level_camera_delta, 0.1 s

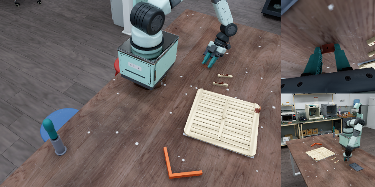R 391 882 1061, -40 86 -30, 61 0 -80, 31. Camera 903, 0 73 68, 100 0 0

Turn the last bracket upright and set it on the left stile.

R504475496501501495469
